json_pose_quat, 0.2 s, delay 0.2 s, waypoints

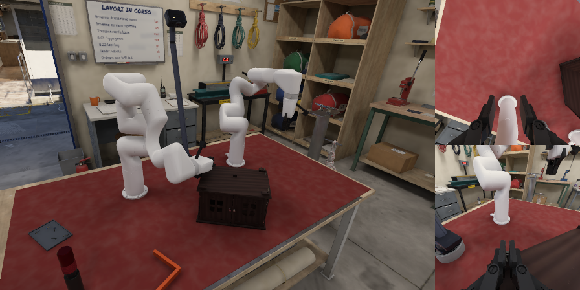R 280 -19 214, -44 87 -22, 89 45 3, 6. L 299 470 330, 0 0 -100, 50 -87 0, 40. Camera 1110 -556 762, -74 52 -42, 55 83 5
{"right": {"position": [0.280, -0.019, 0.214], "rotation": [0.527, -0.399, -0.670, -0.337], "gripper": 0.006}, "left": {"position": [0.299, 0.470, 0.330], "rotation": [0.000, -0.966, -0.260, -0.003], "gripper": 0.040}}

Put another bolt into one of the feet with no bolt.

{"right": {"position": [0.280, -0.020, 0.214], "gripper": 0.020}, "left": {"position": [0.299, 0.469, 0.330]}}
